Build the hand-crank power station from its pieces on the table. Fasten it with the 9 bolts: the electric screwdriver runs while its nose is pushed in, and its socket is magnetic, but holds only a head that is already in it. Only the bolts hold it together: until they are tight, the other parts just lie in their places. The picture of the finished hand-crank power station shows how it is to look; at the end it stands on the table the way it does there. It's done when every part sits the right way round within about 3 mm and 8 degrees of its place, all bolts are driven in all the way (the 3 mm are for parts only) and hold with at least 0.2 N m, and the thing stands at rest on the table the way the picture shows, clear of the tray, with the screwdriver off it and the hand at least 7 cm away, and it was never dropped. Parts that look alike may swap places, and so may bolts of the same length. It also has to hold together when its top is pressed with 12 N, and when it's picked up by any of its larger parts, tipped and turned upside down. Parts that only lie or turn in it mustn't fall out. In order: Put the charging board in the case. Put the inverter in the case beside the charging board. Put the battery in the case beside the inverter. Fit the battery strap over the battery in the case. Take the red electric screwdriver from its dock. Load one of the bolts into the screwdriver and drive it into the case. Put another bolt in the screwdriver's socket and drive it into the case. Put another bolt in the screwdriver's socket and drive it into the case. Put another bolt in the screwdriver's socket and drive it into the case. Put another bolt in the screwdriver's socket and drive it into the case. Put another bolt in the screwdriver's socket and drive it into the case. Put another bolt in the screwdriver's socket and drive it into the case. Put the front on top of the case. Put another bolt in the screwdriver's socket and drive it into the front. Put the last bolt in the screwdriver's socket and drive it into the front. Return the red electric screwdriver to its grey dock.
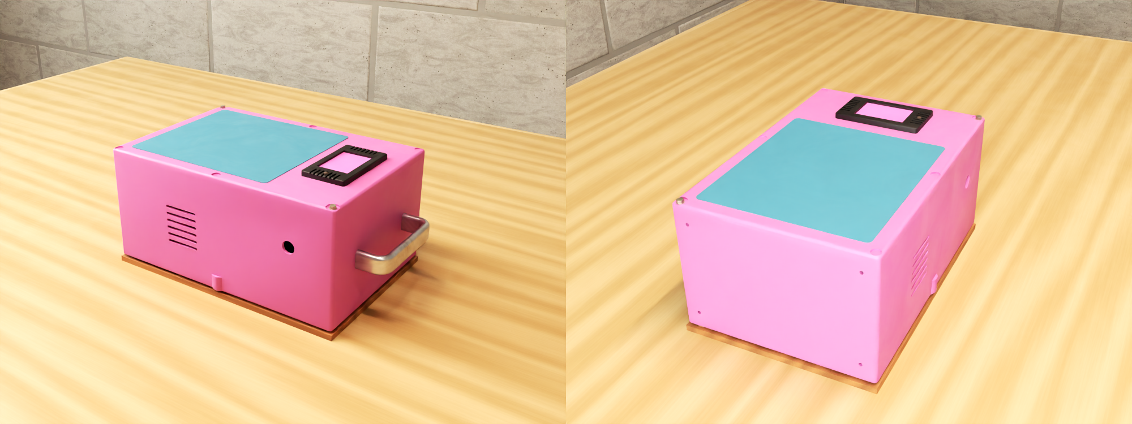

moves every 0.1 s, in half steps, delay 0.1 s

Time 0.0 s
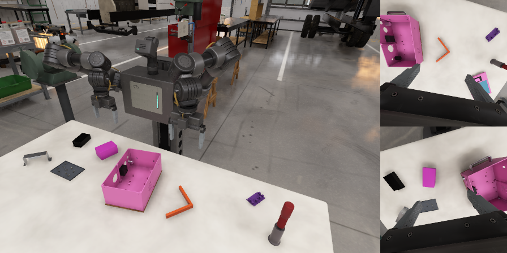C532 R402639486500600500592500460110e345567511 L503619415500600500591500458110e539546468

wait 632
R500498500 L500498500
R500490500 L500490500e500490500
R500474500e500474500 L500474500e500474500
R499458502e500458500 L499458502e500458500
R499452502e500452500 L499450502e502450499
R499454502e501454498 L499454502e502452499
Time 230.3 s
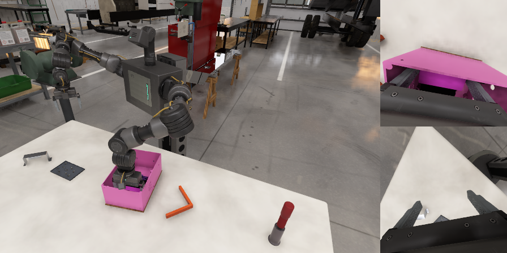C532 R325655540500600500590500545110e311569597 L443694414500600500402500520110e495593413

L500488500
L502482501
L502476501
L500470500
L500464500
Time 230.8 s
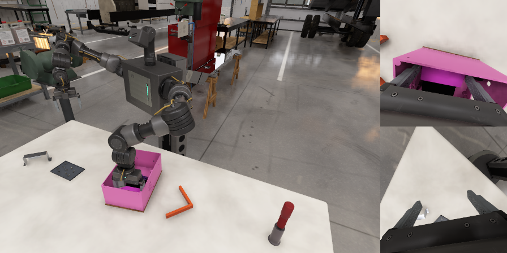C532 R325655540500600500590500545110e311569597 L444690414500600500402500520110e496591414

L500464500
L499474502
L499486502
L500494500
hold
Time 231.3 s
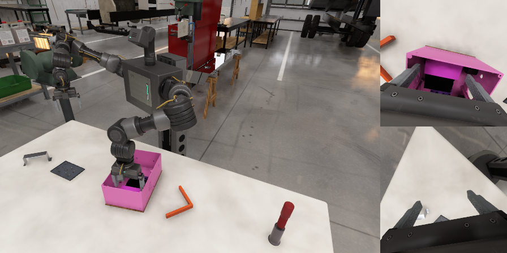C532 R325655540500600500590500545110e311569597 L443683414500600500402500520110e498587415

L500500500
hold
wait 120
L500496500
L501488498
L501474498
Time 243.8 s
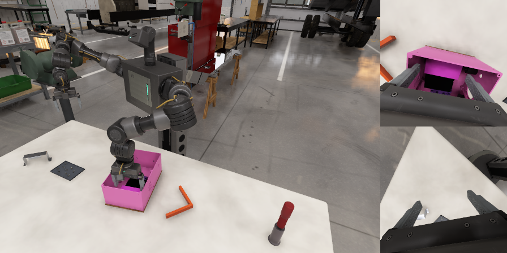C532 R325655540500600500590500545110e311569597 L443682414500600500402500520110e498587415

L499454498
L497438497
L496434499
L498440501e504462509
L501456502
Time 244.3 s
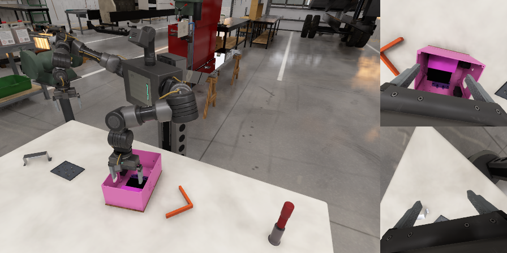C532 R325655540500600500590500545110e311569597 L443669414500600500402500520110e500581416

L504470501
hold
L501496498
hold
hold
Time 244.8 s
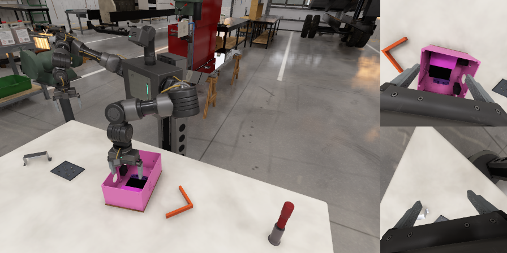C532 R325655540500600500590500545110e311569597 L443663414500600500402500520110e501577417

hold
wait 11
R501500498 L502500501 B500500503
R503500490500498500500 L511500499500498500500 B500500512
R507500475500494500500 L530500498500494500500 B500500525
R511498460500492500500 L549500497500492500500 B500500538
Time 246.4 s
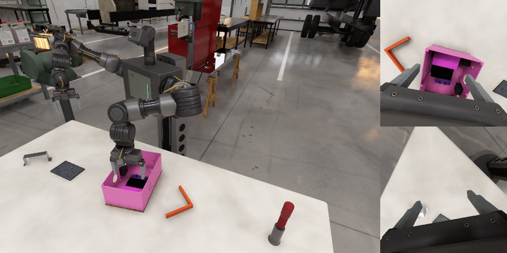C532 R326655536500600500588500548110e311569594 L448663413501600500401501517110e504577418

R516496450500490500500 L559502496500490500500 B500500548
R520498452500490500500 L558502500500490500500 B500500557
R518500459500490500500 L551500504500490500500 B500500565
R515500467499492502500 L542498507500492500500 B500500570
R513500475499494502500 L533498509500494500500 B500500573
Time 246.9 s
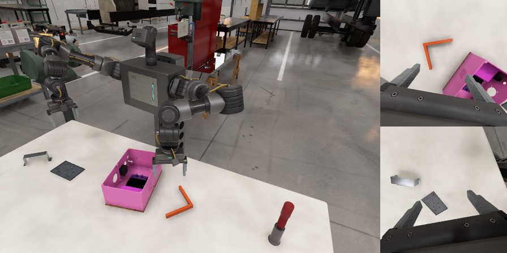C532 R341655498500600500570499571110e312568555 L494663417500600500401500487110e543580434

R511500482500496500500 L525500509500496500500 B500500575
R509500490500496500500 L515500506500496500500 B500500574
B500500572
R497498503 L496498499500500500500 B500500568
R489498509498504499500 L487498494500504500500 B500500560
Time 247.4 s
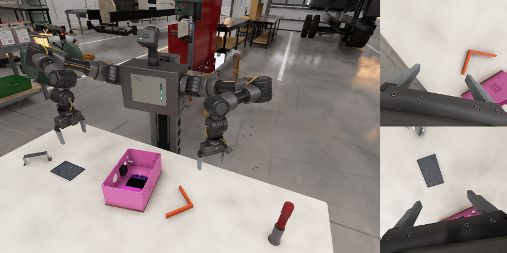C532 R367655466499600500544500590110e324567510 L538663436500600500410500457110e582582467

R481500516498506499500 L477498487500506500500 B500500552
R473502522500508500500 L468498481500506500500 B500500542
R466502524500508500500e474498528 L461498475501508498500 B500500532
R461500527500510500500 L458500472501510498500 B500500519
R458500530500510500500 L453500466500510500500e457482459
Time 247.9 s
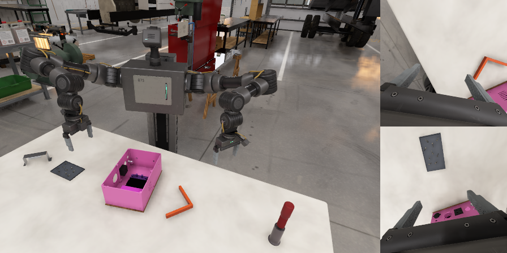C532 R379655456499600500534501594110e331568490 L552663445500600501415501447110e593580486

R458500532501510498500 L453498468500510500500
R468500526501508498500 L461498475500508500500
R481500516 L477500485
R494500507501502502500 L493502494500502500500
L501502498
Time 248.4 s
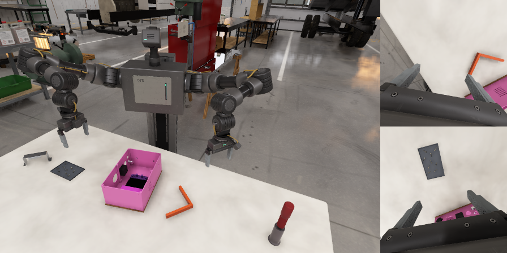C532 R371655462500600500540500592110e324569497 L543663439501600501412501453110e585577479

hold
L498498499
hold
hold
hold
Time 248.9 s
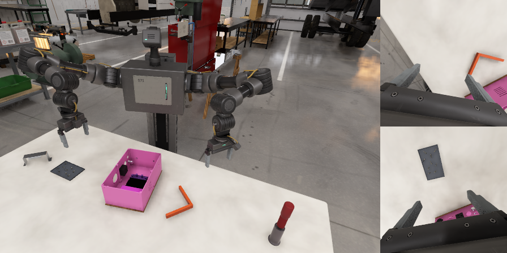C532 R371655462499600500541500591110e324569497 L543663439501600501412501453110e584577478

hold
hold
hold
hold
hold
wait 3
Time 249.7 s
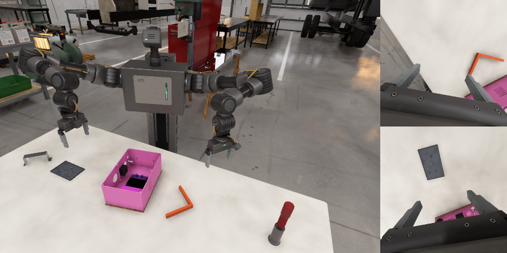C532 R371655462499600500541500591110e324569497 L543663439501600501412501453110e584577478

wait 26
R498500501500500500460
R489506503500496500460e495494509
R476512506500492500460e491492516
R454522510500486500460
R434530515500480500461
R416536520500476500500
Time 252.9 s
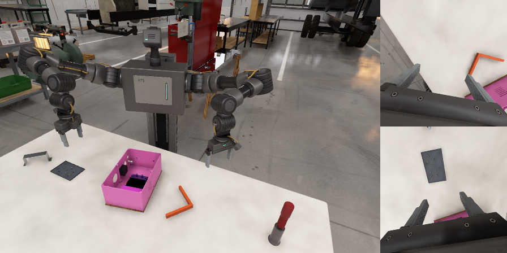C532 R363659464499600500531500595062e319571502 L543663439500600501412501453110e584577478

R407538522500472500500e448536558
R404542523500470500500
R404542523500470500500
R402542523500470500500
R398540522499470502500
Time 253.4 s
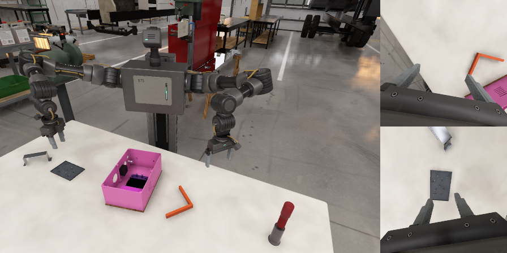C532 R340669469500600501508499600052e308580515 L543663439500600501412501453110e584577478

R400540522499470502500
R404542525499470502500
R400544524499470502500
R400544524500470500500
R405542519500472500500
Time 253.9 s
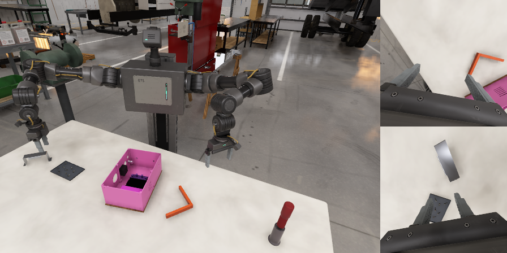C532 R314680475500600501481499598052e301592529 L543663439501600501412501453110e584577478

R415538516499474502500e491534525
R437530511499480502500
R459522507498486501500
R479512500
R493506502
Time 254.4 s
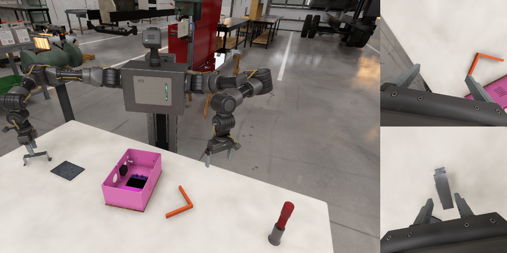C532 R297688479500600500463500593052e298599535 L543663439501600501412501453110e584577478

R500502500
R500502500
hold
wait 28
R500502500
R502506501
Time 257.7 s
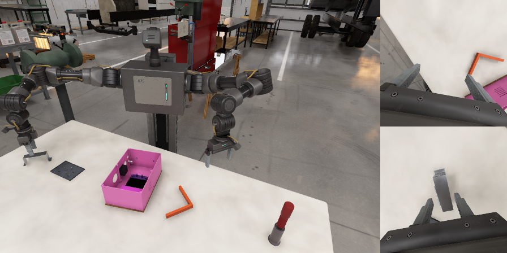C532 R296689479499600500463500593052e298599536 L543663439501600501412501453110e584577478

R502512501
R499518502
R498520501
R500518500e499514498
R501514498
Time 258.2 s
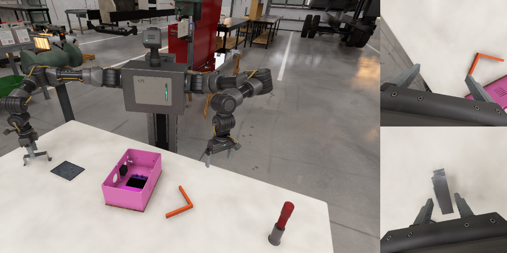C532 R296692479499600500463500593052e298600535 L543663439501600501412501453110e584577478

R500512500
R501508498
R500506500
hold
hold
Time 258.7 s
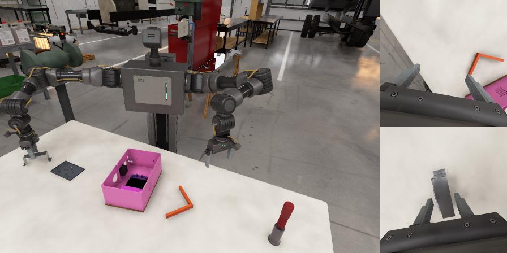C532 R296695479499600500463500593052e298602534 L543663439501600501412501453110e584577478

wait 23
R502500501
hold
hold
R501498498500500500474
hold
hold
hold
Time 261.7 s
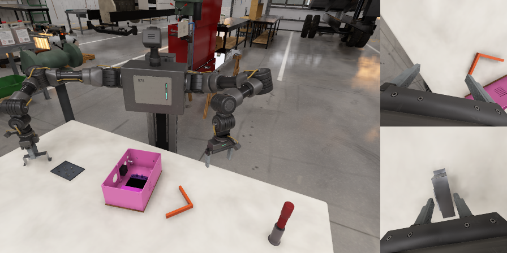C532 R296695479499600500463500593041e298602534 L543663439501600501412501453110e584577478

hold
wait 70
R499494502
R500486500
R506472493500496500500
R513462485500490500500
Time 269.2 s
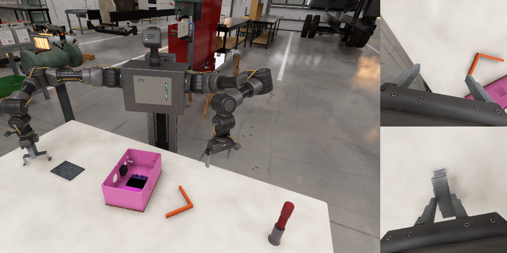C532 R296694479499600500463500593036e298602534 L543663439501600501412501453110e584577478

R523462469500482500500
R531466455500476500500
R541470441502468501500
R550472431502460501500
R555476428500458500500
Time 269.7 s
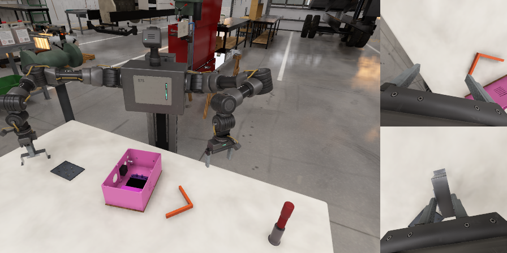C532 R303685470499600500447500585036e301597527 L543663439501600501412501453110e584577478

R557478431498458499500
R558476433498458499500
R562474434500458500500
R565476439500460500500
R565478445500460500500
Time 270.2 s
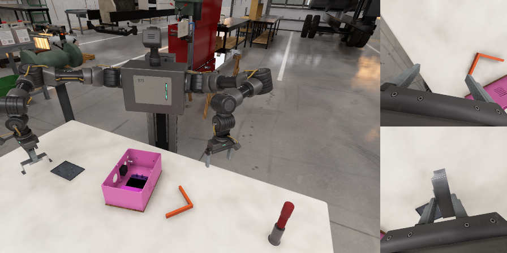C532 R318679451499600500419500559036e309592508 L543663439501600501412501453110e584577478

R566480448500460500500
R569480445498460499500
R574480444498460499500
R577478447500460500500
R581478454499460502500
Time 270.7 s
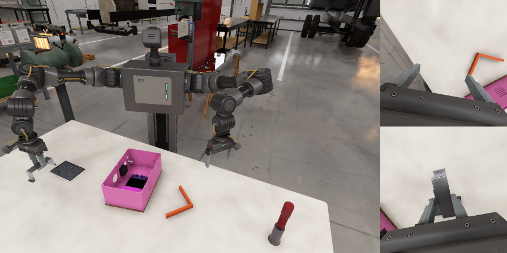C532 R336674437499600499403500526036e320587493 L543663439501600501412501453110e584577478

R581476462500460500500e554474455
R578476468498462499500
R575478469498464499500
R578480468500462500500
R582480465500460500500
